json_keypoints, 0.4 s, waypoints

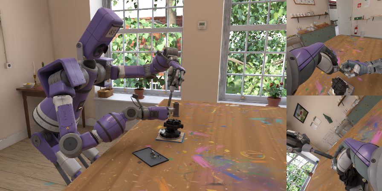R 551 33 928, 26 96 -10, 97 -26 0, 0, tips 17 39 106, 19 54 107, 6 45 63, -10 43 55. L 556 73 1046, -14 -45 -88, -82 55 -15, 17, tips 19 -32 124, 24 -62 125, 1 -65 123, -10 -44 55. Base. Camera 816 -1068 1256, -34 91 -22, 94 34 -1
{"right": {"points": [520.5, -81.9, 939.7, 541.7, 36.0, 927.7, 561.0, 30.8, 927.8], "thumb": [16.9, 39.3, 106.3], "index": [18.9, 54.2, 107.1], "middle": [6.1, 44.7, 62.7], "ring": [-10.2, 42.9, 55.4]}, "left": {"points": [573.2, 126.9, 1151.9, 540.9, 82.9, 1043.5, 571.0, 62.5, 1049.0], "thumb": [19.0, -31.7, 124.2], "index": [24.4, -61.7, 124.9], "middle": [0.6, -65.3, 123.5], "ring": [-10.2, -43.5, 55.4]}, "base": [0.0, 0.0, 0.000]}

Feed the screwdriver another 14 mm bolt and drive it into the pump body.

{"right": {"points": [520.4, -81.7, 940.5, 541.5, 36.2, 928.4, 560.9, 31.0, 928.5], "thumb": [18.0, 43.9, 103.8], "index": [19.9, 48.0, 102.5], "middle": [6.1, 44.5, 63.4], "ring": [-10.2, 42.5, 55.8]}, "left": {"points": [572.6, 121.3, 1153.8, 547.5, 79.8, 1043.5, 560.5, 63.1, 1049.0], "thumb": [13.2, -58.9, 112.1], "index": [23.0, -56.7, 123.1], "middle": [5.0, -41.0, 111.2], "ring": [-10.1, -42.7, 55.6]}, "base": [-0.1, 0.2, 0.000]}
